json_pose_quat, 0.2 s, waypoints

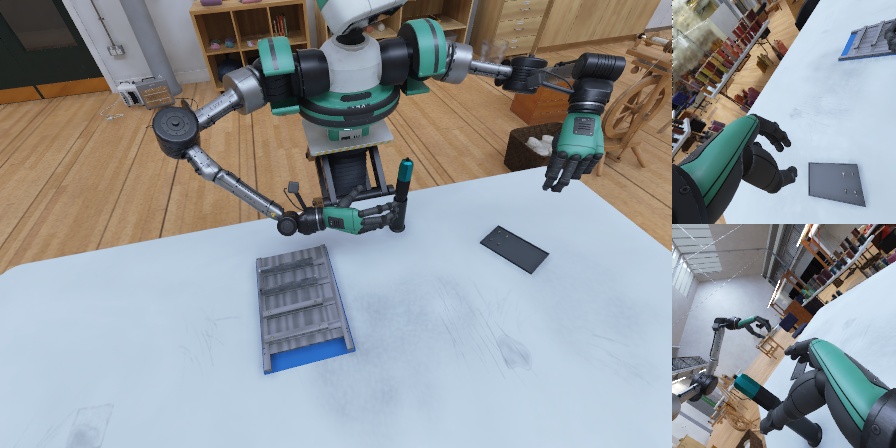R 394 -33 182, -46 89 2, 88 46 10, 96, tips 15 -12 123, 21 106 124, 4 106 125, -13 107 122, -27 101 104. L 522 320 252, 1 0 -100, -82 57 -1, 30, tips 15 -24 124, 23 -69 125, 7 -69 125, -10 -40 66, -22 -39 59. Base. Camera 958 -240 694, -69 13 -71, 23 97 -5
{"right": {"position": [0.394, -0.033, 0.182], "rotation": [0.589, -0.332, -0.618, -0.400], "gripper": 0.096, "thumb": [0.015, -0.012, 0.123], "index": [0.021, 0.106, 0.124], "middle": [0.004, 0.106, 0.125], "ring": [-0.013, 0.107, 0.122], "little": [-0.027, 0.101, 0.104]}, "left": {"position": [0.522, 0.320, 0.252], "rotation": [0.004, -0.466, 0.885, -0.003], "gripper": 0.030, "thumb": [0.015, -0.024, 0.124], "index": [0.023, -0.069, 0.125], "middle": [0.007, -0.069, 0.125], "ring": [-0.010, -0.040, 0.066], "little": [-0.022, -0.039, 0.059]}, "base": [0.000, 0.000, 0.000]}

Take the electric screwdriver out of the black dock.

{"right": {"position": [0.382, -0.012, 0.183], "rotation": [0.597, -0.333, -0.611, -0.400], "index": [0.021, 0.106, 0.125], "middle": [0.004, 0.107, 0.126], "little": [-0.028, 0.104, 0.102]}, "left": {"little": [-0.021, -0.039, 0.059]}}
